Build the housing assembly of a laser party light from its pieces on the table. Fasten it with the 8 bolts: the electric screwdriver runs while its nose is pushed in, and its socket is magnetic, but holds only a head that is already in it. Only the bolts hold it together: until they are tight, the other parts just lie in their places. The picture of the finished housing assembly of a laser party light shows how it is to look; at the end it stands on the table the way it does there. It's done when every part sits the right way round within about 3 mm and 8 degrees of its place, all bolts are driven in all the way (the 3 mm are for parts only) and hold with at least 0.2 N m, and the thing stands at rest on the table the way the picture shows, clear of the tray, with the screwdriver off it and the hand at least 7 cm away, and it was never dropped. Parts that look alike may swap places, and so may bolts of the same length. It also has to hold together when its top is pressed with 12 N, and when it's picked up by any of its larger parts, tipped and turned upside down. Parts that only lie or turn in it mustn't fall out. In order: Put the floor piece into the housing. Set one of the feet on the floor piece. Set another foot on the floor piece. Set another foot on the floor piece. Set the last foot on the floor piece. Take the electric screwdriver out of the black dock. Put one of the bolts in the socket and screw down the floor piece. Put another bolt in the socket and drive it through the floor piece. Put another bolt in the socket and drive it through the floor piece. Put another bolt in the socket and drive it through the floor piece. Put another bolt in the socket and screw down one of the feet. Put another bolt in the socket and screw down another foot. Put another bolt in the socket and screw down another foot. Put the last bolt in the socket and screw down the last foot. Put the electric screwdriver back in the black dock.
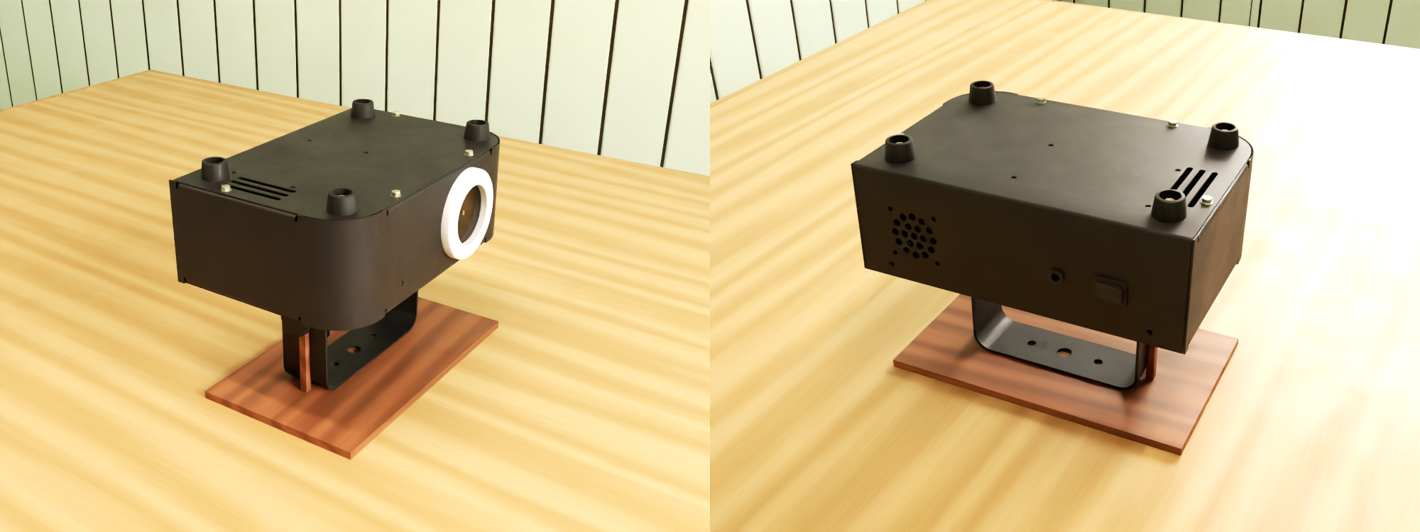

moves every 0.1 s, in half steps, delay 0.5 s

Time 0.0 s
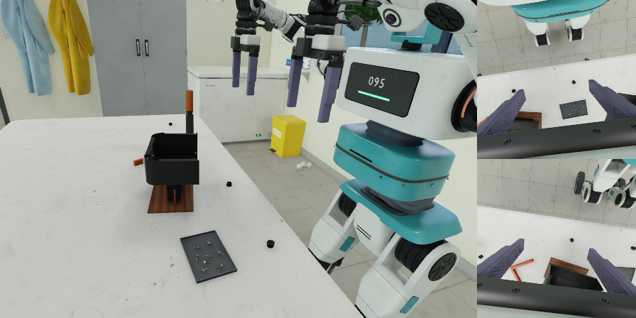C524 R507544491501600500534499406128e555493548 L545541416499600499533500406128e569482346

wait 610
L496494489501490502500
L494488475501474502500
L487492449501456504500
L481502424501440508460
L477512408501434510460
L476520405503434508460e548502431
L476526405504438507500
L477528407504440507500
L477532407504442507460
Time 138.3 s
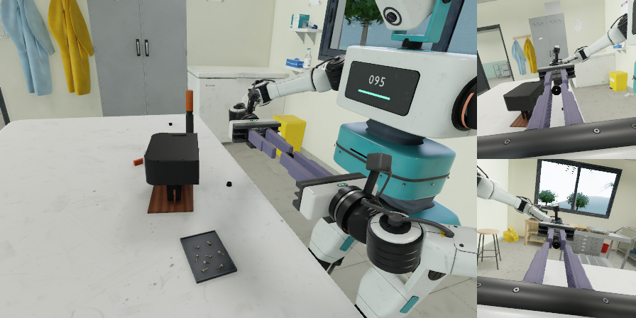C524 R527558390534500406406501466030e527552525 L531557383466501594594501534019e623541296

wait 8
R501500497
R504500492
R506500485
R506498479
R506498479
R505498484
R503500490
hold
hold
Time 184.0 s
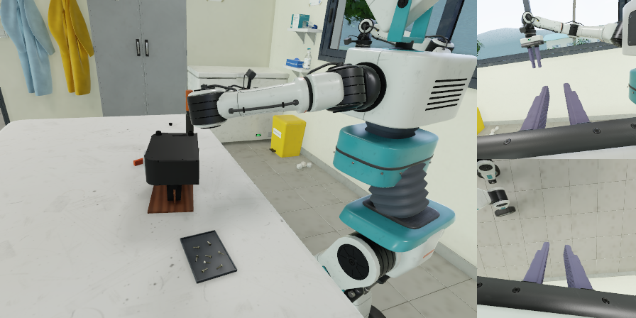C524 R644551590499600500490500600030e698504541 L558550513590501544544501410030e485540411

R464500506500492500500 L481500487500494500500 B507500499
R472500505 L484502491500496500500 B519500500
R483502506500498500500 L490502497500498500500 B534500500
R489504506 L494502502 B546500500
B555500500
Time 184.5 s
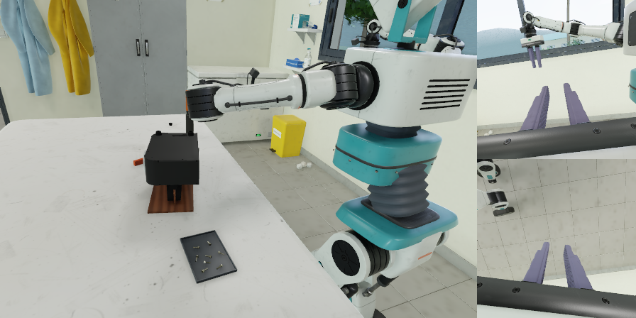C524 R650551589499600500494500600030e702503536 L561550515592501540540501408030e483539416

B559500500
B559500500
B555500500
B547500500
L501498497500498500500 B535500500
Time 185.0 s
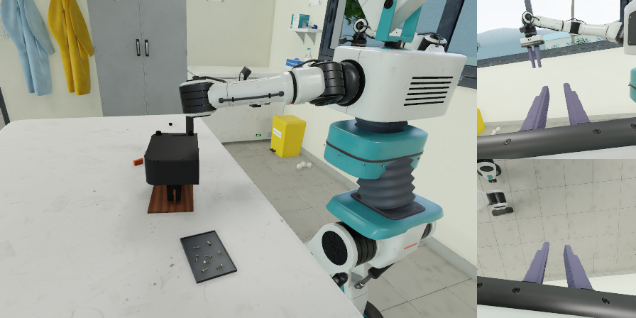C524 R639551602499600501491499600030e691502550 L553550525590501543543501410030e477538424

B520500500
B507500500
R499496496 L501498496 B500500504
R490498501500498500500 L496500493500498500500 B500500511
R478500503500496500500 L487500492500496500500 B503500518
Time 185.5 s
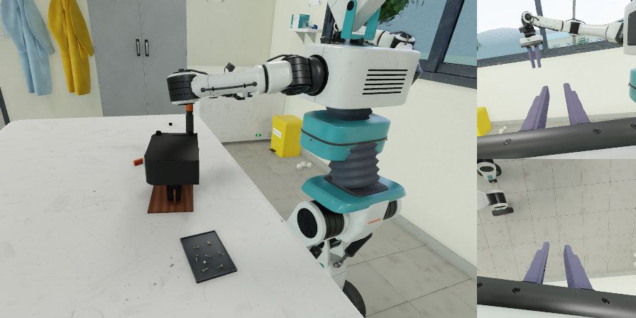C524 R625551630500600500491500600030e678502578 L539550553590501543543501410030e464538451

R470502504500494500500 L484500491500494500500 B505500524
R468500505500494500500 L485502488500494500500 B506500530
R469500502500494500500 L485502486500496500500 B507500536
R468500500500494500500 L485500486500496500500 B508500543
R466502501502494499500 L487500486500494500500 B509501549
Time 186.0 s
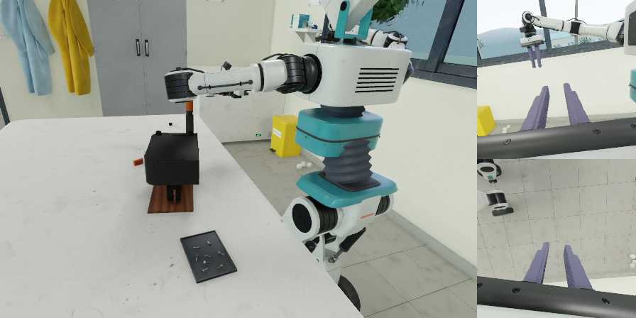C524 R620551635499600500489500599030e673502584 L535550556589501545545501411030e462537453

R468500498502494499500 L486500484500494500500 B509501554
R472498497500494500500 L489500485500496500500 B510500558
R476500498500496500500 L492500488502496499500 B511500563
R478502497500496500500 L492500490500496500500 B512501568
R477500493 L491500486499496498500 B513501572
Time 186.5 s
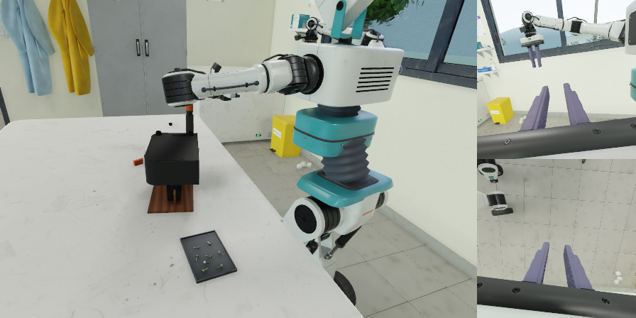C524 R590551639499600500471500596030e651501596 L521550547580502560560501420030e466535433

R478498491501496502500 L493500485500496500500 B513501575
R483500493501496502500 L496500489 B513501577
R487500494e489492493 L499498492500498500500 B514501579
R487500494502498499500 L497500492 B514501582
R490498495 L499500492502498499500 B514501584
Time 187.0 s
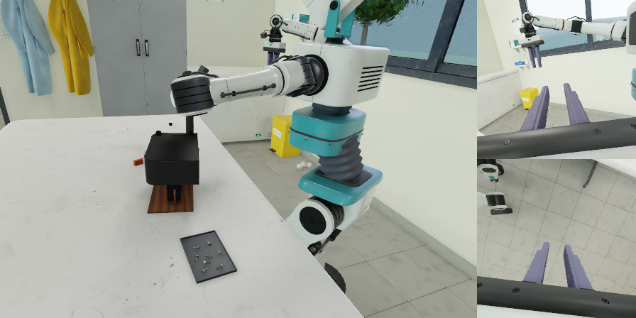C524 R543551636500600500446500584030e612501609 L502550528560501580580501440030e479533404

R494500494500498500500 L499500492 B514501584
R496500495 L501500496500498500500 B515501584
B515501584
B515501583
R503500501 L501500502 B514501582
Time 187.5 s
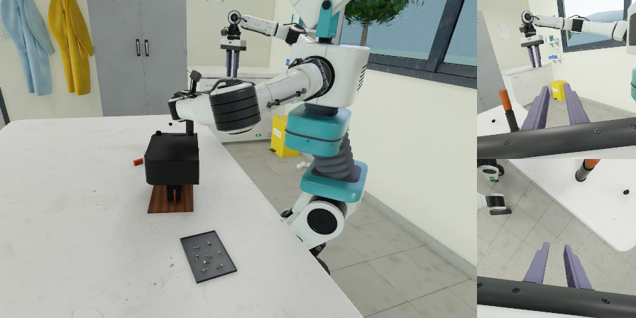C524 R490551616500600500422500562030e564499611 L486550500532501595595501468030e504531376

R503500503 L501500504500502500500 B514501580
R504500507 L499500504 B513501578
R505500509501502502500 L497500505500502500500 B513501575
R506498511 L498500507500502500500 B512501571
R505498515500504500500 L497498510500504500500 B512501567
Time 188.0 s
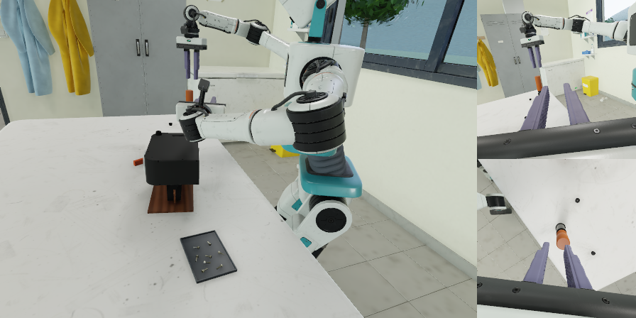C524 R446551580500600500406500534030e518499599 L480550469498501600600501502030e537531357

R506500517 L493498511500504500500 B511501563
R505500520500504500500 L493500511500504500500 B510501559
R505500521 L493500511500504500500 B509500554
R506500523498504501500 L492500513500504500500e480500498 B508500548
R505500526498506501500 L491500516500504500500 B508500542
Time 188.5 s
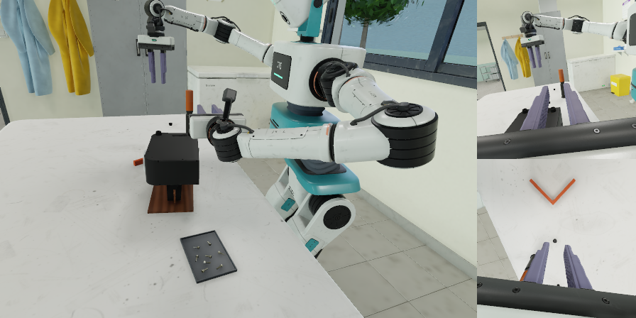C524 R420551540499600500400499506030e483499579 L482550443471501596596501529030e569532351

R503500528500506500500 L491500516500504500500 B507500537
R503500528500504500500 L489502512500506500500 B505500531
R504500530500504500500 L487500513500506500500 B504500524
R505500532500506500500 L489500517500506500500 B503500517
R503500533500506500500 L487500517500506500500 B502500511
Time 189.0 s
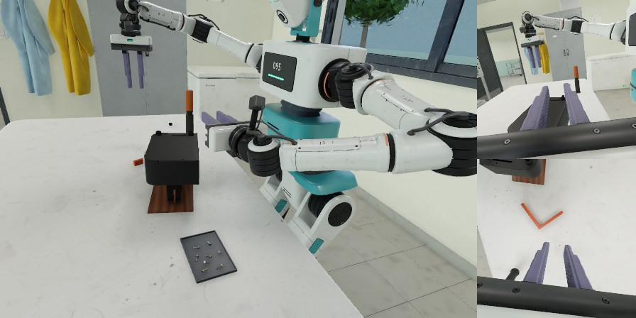C524 R408551510500600500401500488030e462500561 L487550426455501589589501545030e589533352

R503500533500506500500 L486500515500506500500
R504500530500506500500 L488500515500504500500
R502500525500504500500 L490500514500504500500
R501500515 L494500506
R500500506500502500500 L497500503
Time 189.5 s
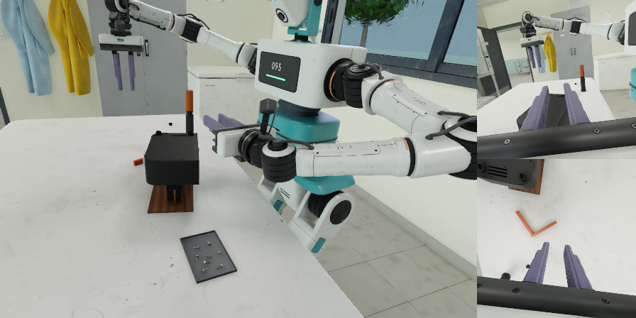C524 R405551500500600500402499482030e454500555 L488550420450501586586501550030e595535353

hold
hold
hold
hold
hold
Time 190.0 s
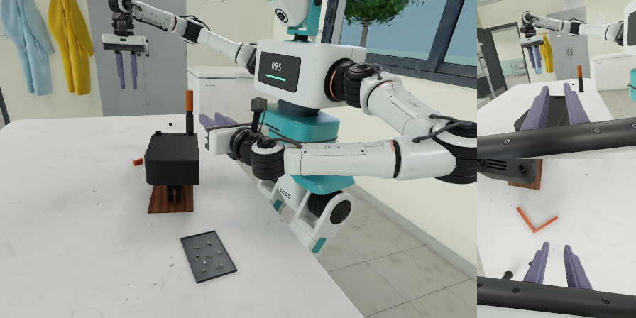C524 R405551506499600499401499486030e455501560 L486550423453501588588501547030e590537352

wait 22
R504500511500498500500 L497504505
R509498527500496500500 L492512513
R515514550500494500500 L477520537
R520538571500492500504 L460524562
R521558581500492500500 L452524582
R523568581499492498500 L450522589
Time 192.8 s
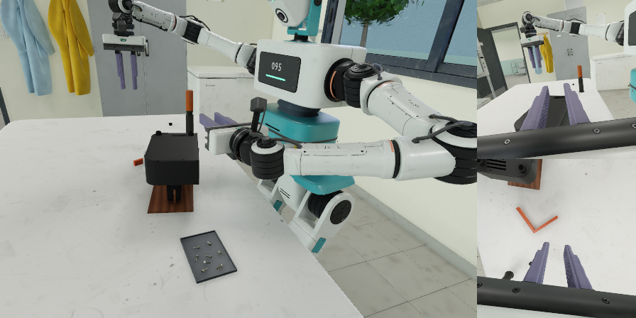C524 R405551506499600500401499486030e455501561 L486550423453501588588501547030e590537352

R522574577501492497500 L458514575
R521576573502494499500 L468508555e450510508
R520576571500494500500 L482506529
R520578571500494500500 L493502511
R521580569500494500500
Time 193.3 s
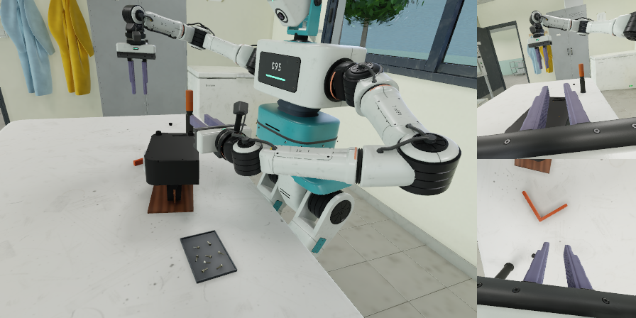C524 R410560523499600499402499480033e460507575 L477556438453501588588501547030e579543353

R521582567499494498500 L500500500498500501500
R520584565501494497500
R519586563502494499500
R517586556500494500500
R514588548500494500500
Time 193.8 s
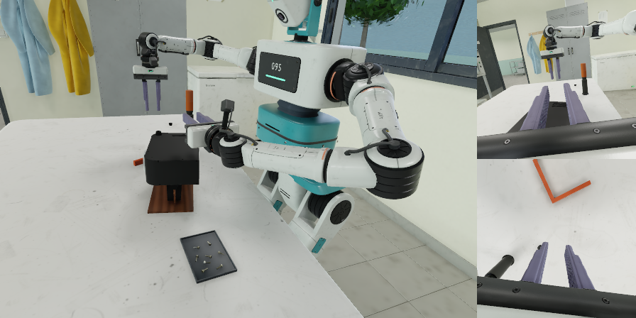C524 R415581542499600499404499473034e471519591 L471558448453501588588501547030e568547355

R507572533501494502500
R504550518
R501528508
R499514503
hold
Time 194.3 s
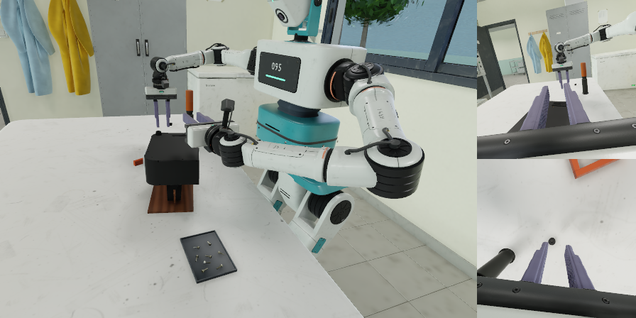C524 R420605559500600499405500468034e482526600 L471558448453501588588501547030e568547355

R500500500
hold
hold
hold
hold
